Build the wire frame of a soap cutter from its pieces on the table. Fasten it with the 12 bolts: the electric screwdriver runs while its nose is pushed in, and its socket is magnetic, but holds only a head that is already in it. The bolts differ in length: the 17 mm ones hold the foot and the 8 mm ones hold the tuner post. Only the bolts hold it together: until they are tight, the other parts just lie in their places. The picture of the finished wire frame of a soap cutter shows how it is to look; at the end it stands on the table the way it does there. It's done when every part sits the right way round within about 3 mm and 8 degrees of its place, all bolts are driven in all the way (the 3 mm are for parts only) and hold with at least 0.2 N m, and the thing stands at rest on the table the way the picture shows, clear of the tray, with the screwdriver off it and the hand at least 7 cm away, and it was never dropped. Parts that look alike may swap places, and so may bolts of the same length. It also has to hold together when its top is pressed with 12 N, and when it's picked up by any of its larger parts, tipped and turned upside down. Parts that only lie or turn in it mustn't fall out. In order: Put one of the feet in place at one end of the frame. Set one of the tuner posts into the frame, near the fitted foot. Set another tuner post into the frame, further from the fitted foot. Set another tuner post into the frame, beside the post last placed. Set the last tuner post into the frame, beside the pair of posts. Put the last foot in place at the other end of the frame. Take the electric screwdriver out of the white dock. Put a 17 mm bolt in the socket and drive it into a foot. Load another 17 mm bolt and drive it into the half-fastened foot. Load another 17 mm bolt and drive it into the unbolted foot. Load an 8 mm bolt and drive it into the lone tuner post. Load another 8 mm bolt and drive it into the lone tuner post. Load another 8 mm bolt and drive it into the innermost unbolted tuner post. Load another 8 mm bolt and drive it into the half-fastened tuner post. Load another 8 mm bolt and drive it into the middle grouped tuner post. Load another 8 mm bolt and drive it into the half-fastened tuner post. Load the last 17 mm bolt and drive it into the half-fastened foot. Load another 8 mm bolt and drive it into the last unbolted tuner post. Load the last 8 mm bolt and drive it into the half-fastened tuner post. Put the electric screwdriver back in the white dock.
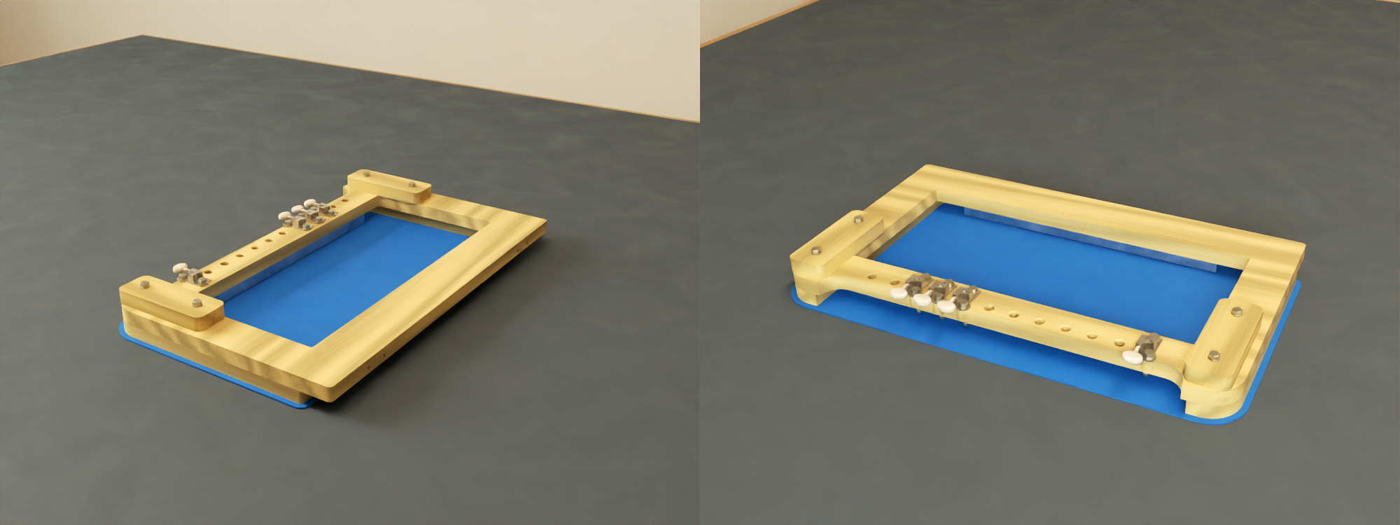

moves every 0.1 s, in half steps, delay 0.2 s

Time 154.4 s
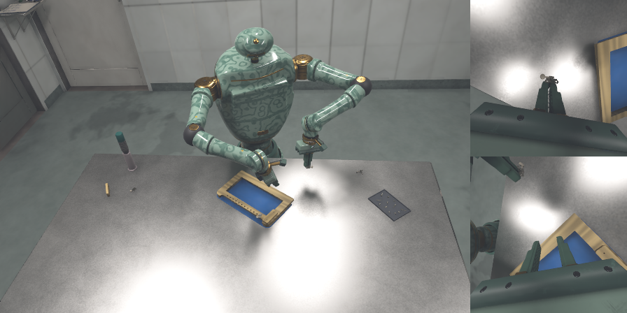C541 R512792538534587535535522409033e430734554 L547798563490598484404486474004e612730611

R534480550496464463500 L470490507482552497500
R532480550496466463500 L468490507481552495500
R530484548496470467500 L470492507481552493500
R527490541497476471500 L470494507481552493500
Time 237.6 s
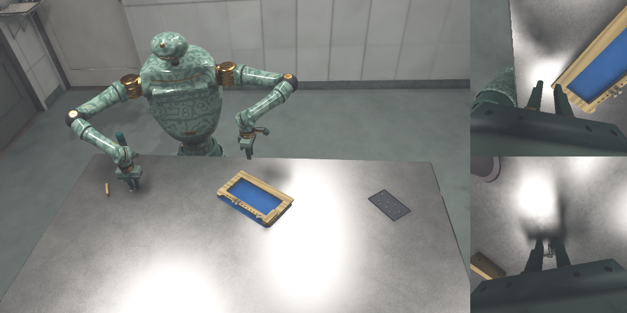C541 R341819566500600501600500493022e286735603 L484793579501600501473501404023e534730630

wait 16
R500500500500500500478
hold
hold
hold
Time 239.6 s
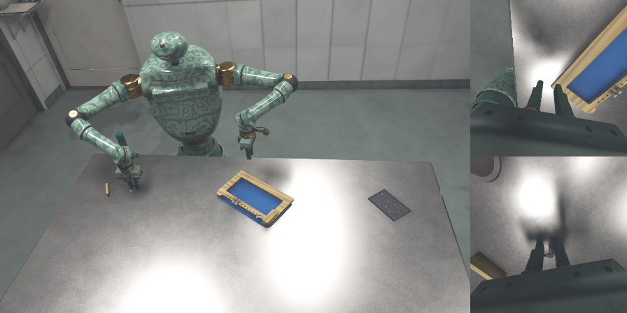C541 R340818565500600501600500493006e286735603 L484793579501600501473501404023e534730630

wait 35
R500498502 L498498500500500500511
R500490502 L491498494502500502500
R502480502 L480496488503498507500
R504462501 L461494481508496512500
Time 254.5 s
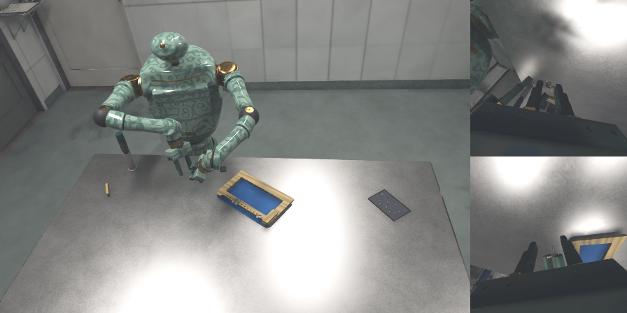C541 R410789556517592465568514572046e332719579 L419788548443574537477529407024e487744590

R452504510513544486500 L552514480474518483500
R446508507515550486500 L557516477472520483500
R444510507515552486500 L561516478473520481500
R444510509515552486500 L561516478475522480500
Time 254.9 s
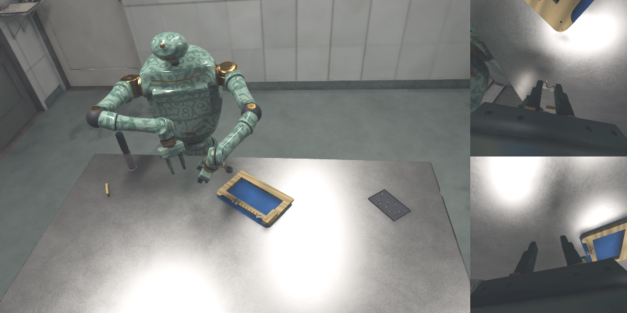C541 R400789558516593468587502549046e323720581 L429790544455584530469516406024e490740591

R444510509513552486500 L561516478475522480500
R444510509513552486500 L561516476475522478500
R446510509514552488500 L561516478477522478500
R446510507512552488500 L561514478479524478500
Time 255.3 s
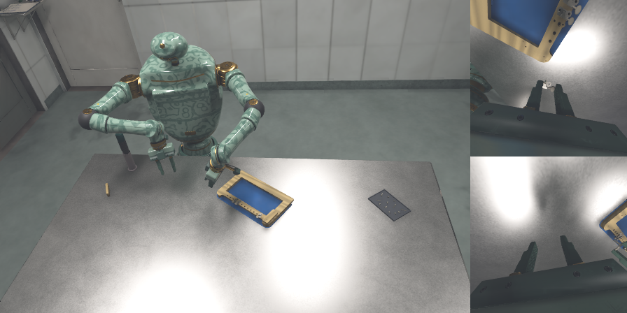C541 R388791559514595472599489511046e312724584 L442794539472594518455504411024e493736592

R446510509512552490500 L558514480482524477500
R444510509512554490500 L552514482482520477500
R446510509512554490500 L545518485485516481500
R446510509512552490500 L536522490490514486500
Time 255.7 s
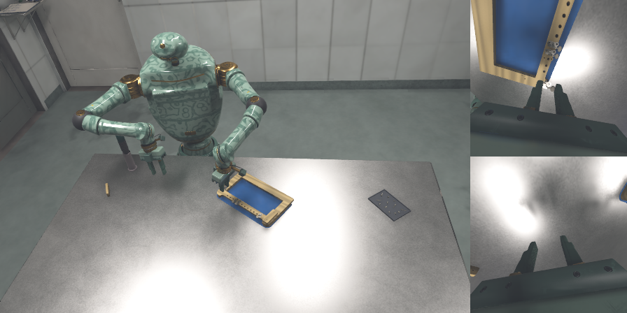C541 R377793561512596476594481471046e302728589 L455797535491599507441501420024e496733593

R446510509512552492500 L523524494493510491500
R446510507510554491500 L511526496
R446510507510554491500 L504522499498502498500
R446510507511554494500 L502518500
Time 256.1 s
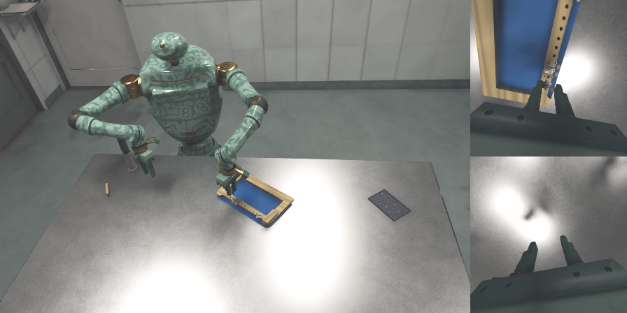C541 R365795563511597480573479435046e292732596 L462803532501600501434501425024e498733593

R444508509511554494500 L500510502
R444508509509554493500 L500506502
R444508509509554493500
R444510507509554495500
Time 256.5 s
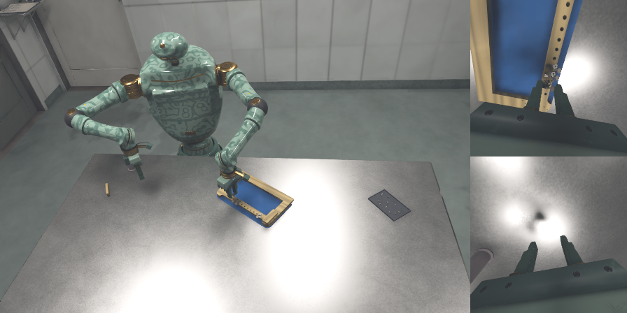C541 R353798564509598484539482410046e285734603 L462806532501600501433501426024e497735593

R444510507509554495500
R444510507509554495500
R444510507509554497500
R446510507509554497500
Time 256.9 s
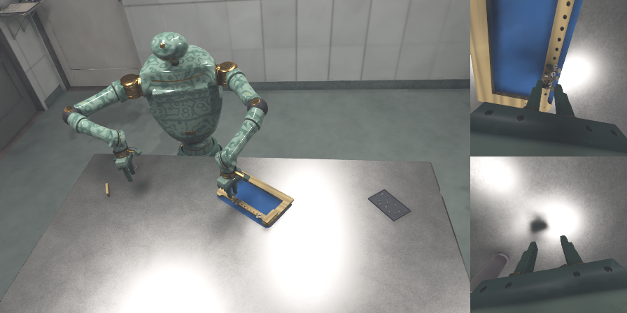C541 R341800565507599488499488401046e279736612 L462806532501600501433501426024e497735593

R448510507509556497500
R446510509508556499500
R446508509506554499500
R445506511506554499500
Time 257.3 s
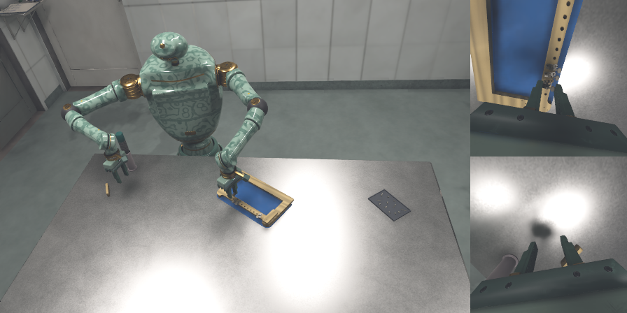C541 R329802566505600492458495409046e274737619 L462806532501600501433501426024e497735593

R444508509506554501500
R446510507506554501500
R448508507506552501500
R450508508506548501500
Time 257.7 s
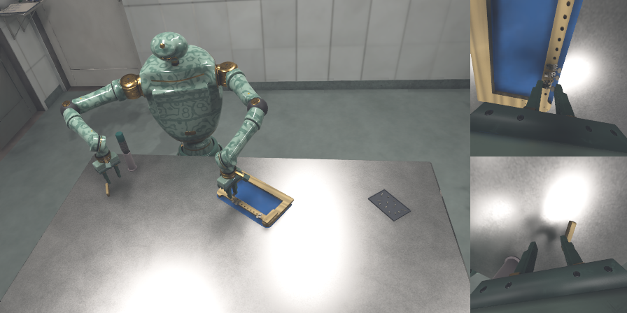C541 R316805568503600496422500438046e271736627 L462806532501600501433501426024e497735593

R459506505506540503500
R469504505504530503500
R481502503502518502500
R491502503500510500500
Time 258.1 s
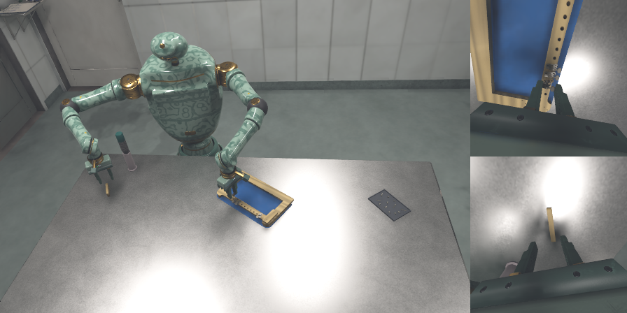C541 R308806569501600499407501462046e269736629 L462806532501600501433501426024e497735593

R496500501
hold
hold
hold
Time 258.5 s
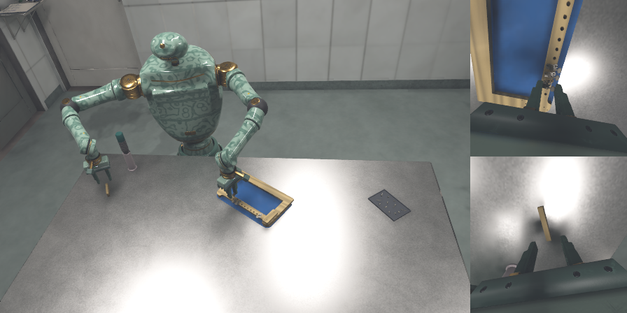C541 R306807569501600499405501469046e269736631 L462806532501600501433501426024e497735593

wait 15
L494500501
L486502498500498500500
L486504498500496498500
hold
L498502500
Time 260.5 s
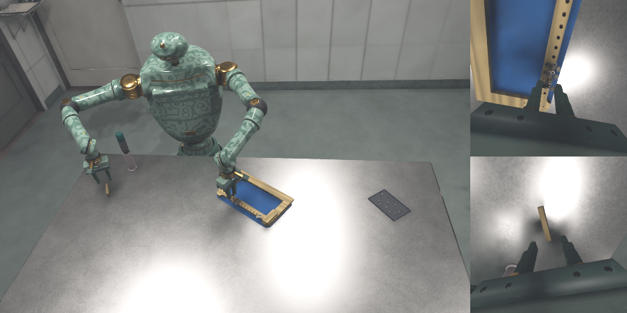C541 R306806569501600499405501468046e269736631 L461807532501600501434501425024e496735593

L502502500
L502502502
L502502502
L499502504
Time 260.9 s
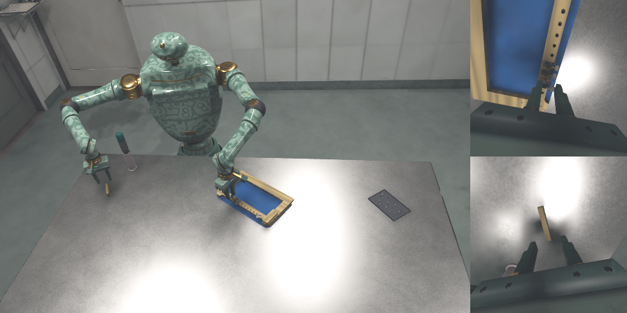C541 R306806569501600499405501468046e269736631 L460808532502600501434502424024e495736592

L498502502
L498502502
L498502500
L498502500
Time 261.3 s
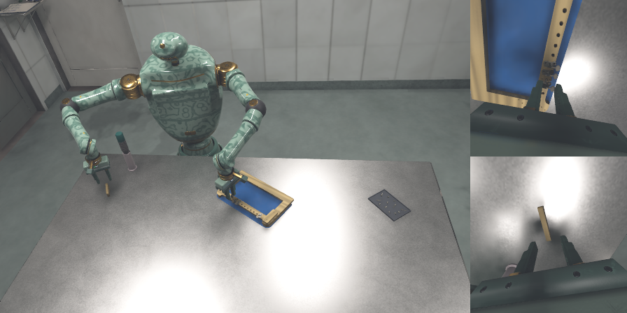C541 R306806569501600499405501468046e269736631 L460808532502600501435502424024e495736592

L500502498
hold
L502500500
hold
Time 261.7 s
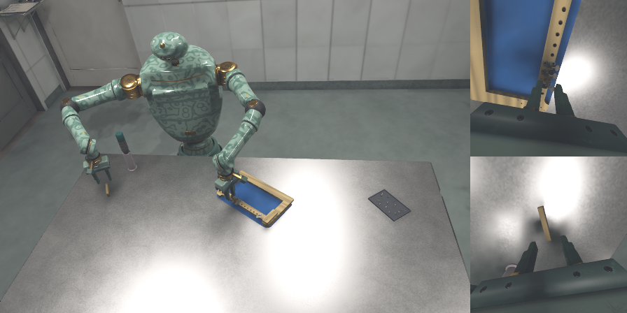C541 R306807569501600499405501468046e269736631 L460809532502600501434502424024e494737592

L502502502
L499502504
hold
L498502502
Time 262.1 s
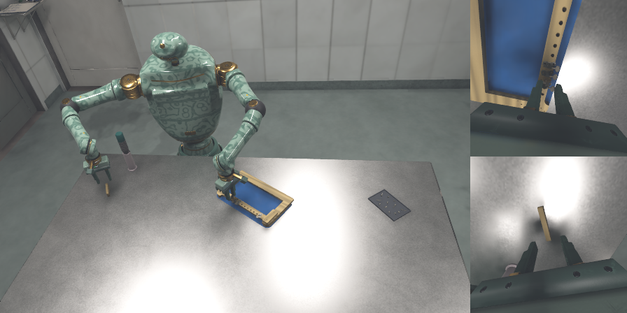C541 R306806569501600499405501468046e269736631 L460809532502600501435502424024e495737592

L498504500
hold
L500502498
hold
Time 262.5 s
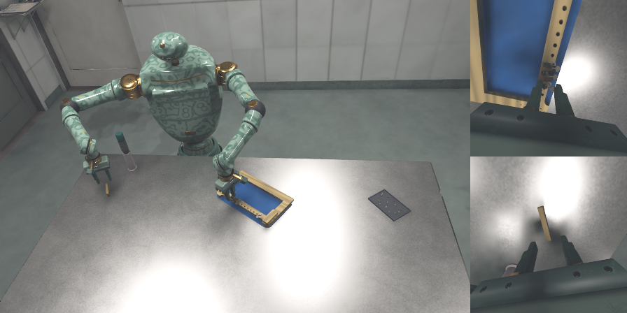C541 R306806569501600499405501468046e269736631 L460810532502600501435502424024e494737592

L502502500
hold
L502502502
hold
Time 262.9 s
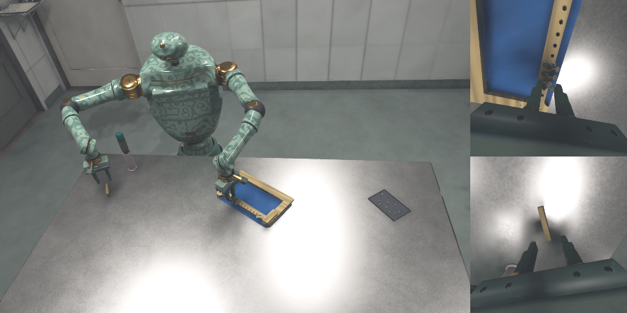C541 R306806569501600499405501468046e269736631 L460810532502600501435502424024e494737592

L500502502
L498502502
hold
L498502500
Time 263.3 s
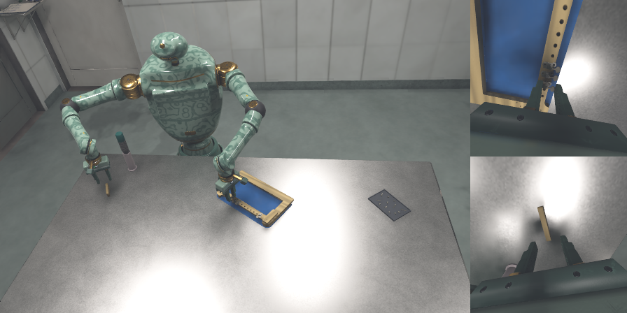C541 R306806569501600499405501468046e269736631 L460811532502600501434502424024e495738592

hold
L500502500
L502502500
hold
L502500502
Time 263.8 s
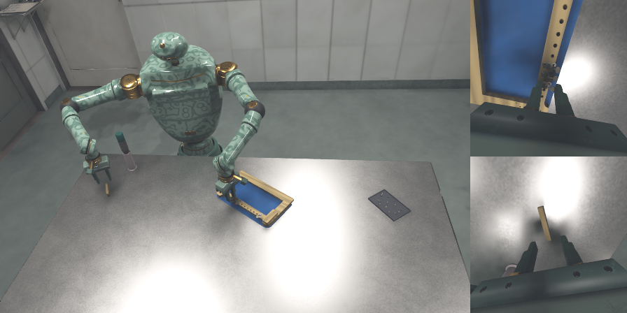C541 R306806569501600499405501468046e269736631 L460811532502600501435502424024e494738592

L500500502
L498502502
L498504502
L498506502
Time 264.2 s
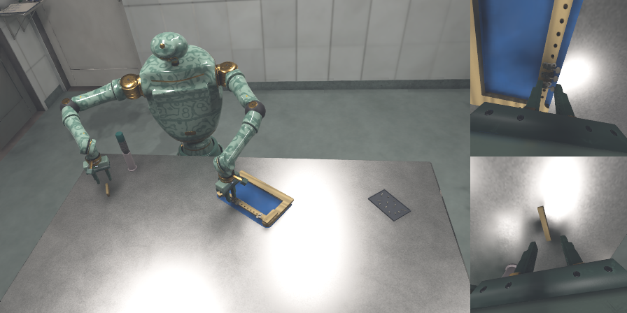C541 R306806569501600499405501468046e269736631 L460812532502600501434502424024e494738592

hold
L500506500
L500504500
hold
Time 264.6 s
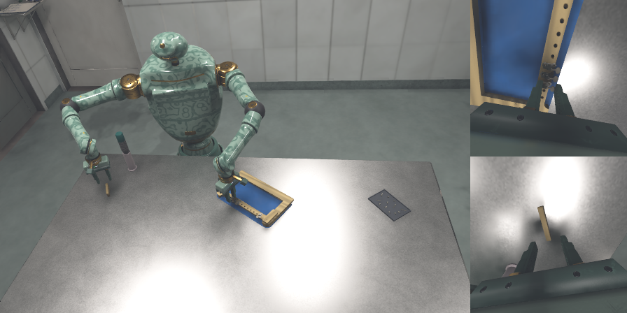C541 R306806569501600499405501468046e269736631 L460812532502600501435502424024e494738592

hold
L500504502
hold
L500502502
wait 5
Le491470494
hold
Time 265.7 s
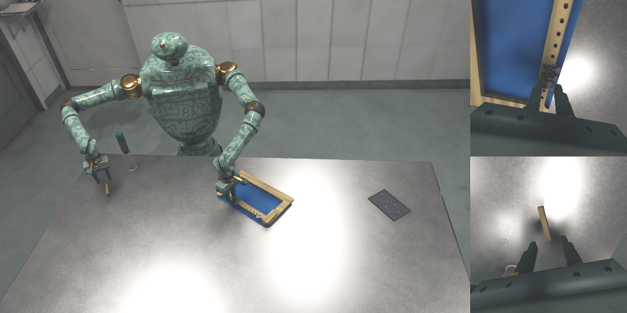C541 R306806569501600499405501468046e269736631 L460812532502600501435502424024e494739592

hold
L500504500
hold
hold
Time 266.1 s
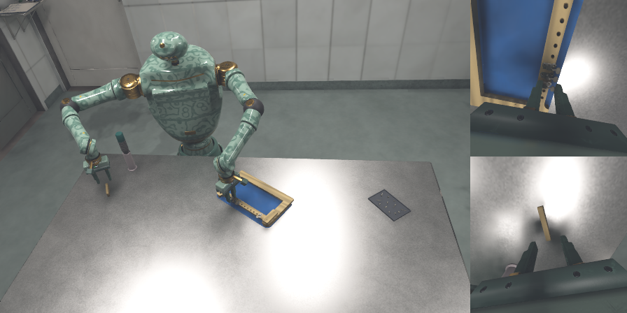C541 R306807569501600499405501468046e269736631 L460812532502600501435502424024e493735592

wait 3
L502502502
L500504502
hold
hold
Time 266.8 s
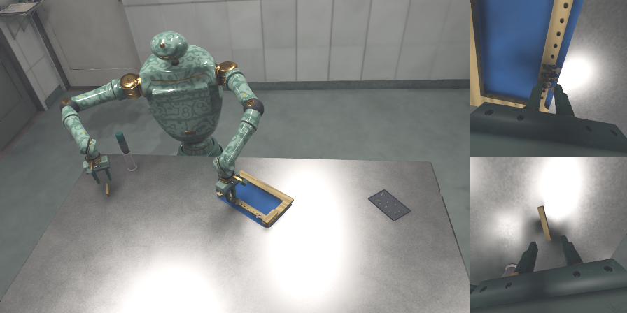C541 R306806569501600499405501468046e269736631 L460812532502600501434502424024e493735592

L498502502
hold
L500504500
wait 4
L500502502
hold
hold
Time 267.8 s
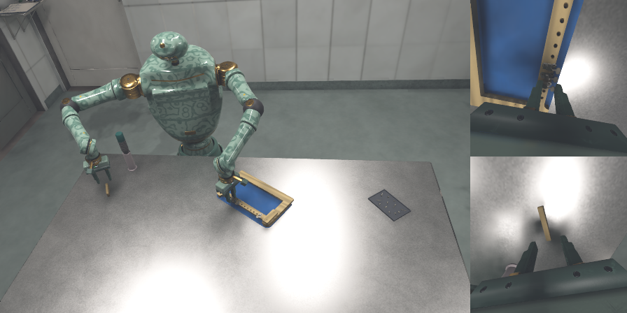C541 R306806569501600499405501468046e269736631 L460812532502600501435502424024e493735592

hold
hold
L500502500500498500514
L500502500500498500507
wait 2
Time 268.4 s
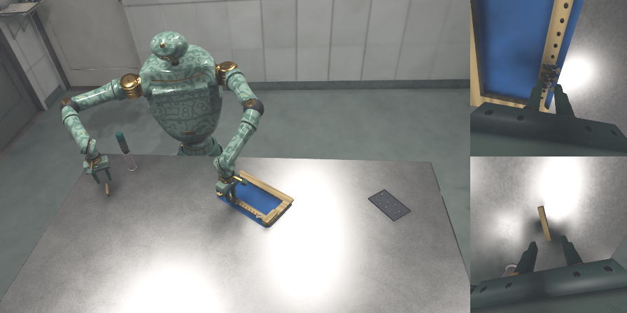C541 R306806569501600499405501468046e269736631 L460812532502600501435502424026e493735592

L500496502
L500488502
L500478500
L500468500
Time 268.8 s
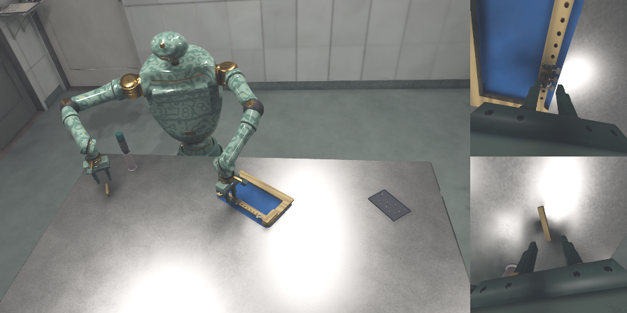C541 R306806569501600499405501468046e269736631 L460813532502600501435502424031e493735592

L500462500
L500462500
L500470502
L500482502
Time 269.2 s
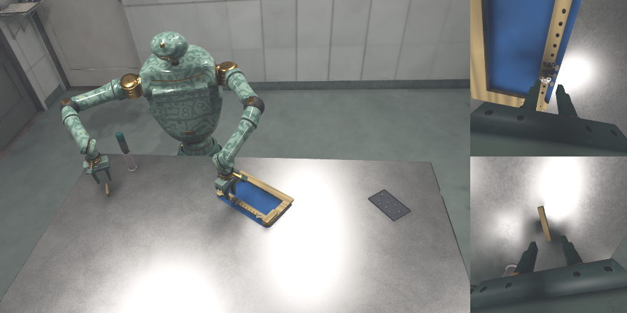C541 R306806569501600499405501468046e269735631 L460807532502600501435502424031e494731592

L502492502
hold
hold
hold
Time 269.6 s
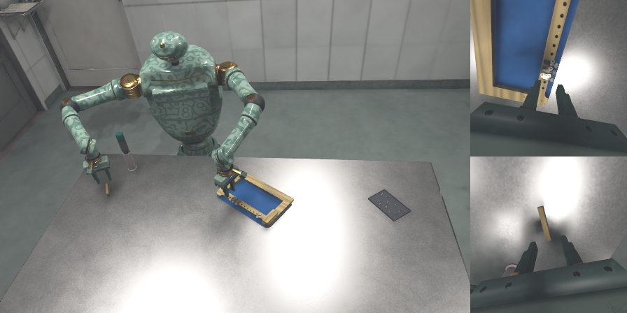C541 R306806569501600499405501468046e269736631 L460802532502600501435502424031e494729592

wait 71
R500500500500500500484
R500504502
R502508502
R502514502
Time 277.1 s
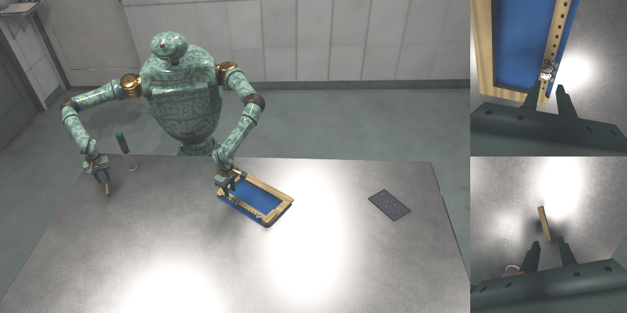C541 R306807569501600499405501468030e269736631 L460802532502600501435502424031e495729592

R500520502
R500528502
R500532502
R502530500
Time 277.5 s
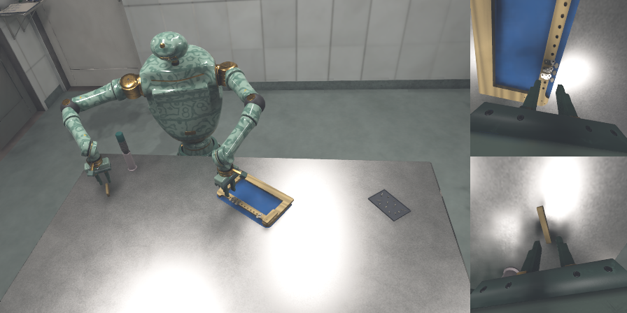C541 R306810569501600500405501469030e269736630 L460802532502600501435502424031e495729592

R502524500
R500518500
R500512502
R500506502
